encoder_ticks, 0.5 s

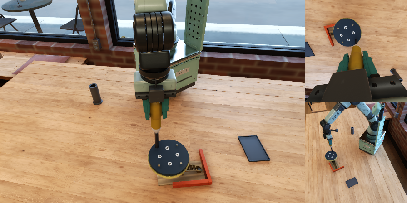R joints -40 31 18 99 -12 53 2, 293 363 285, 0 -1 -100, 87 -49 0, 35. Camera 496 680 667, -39 -63 -67, -83 55 -4
1590,2397,2251,3169,1916,2647,2075,35

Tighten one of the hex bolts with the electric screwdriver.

1593,2392,2255,3166,1921,2660,2070,0
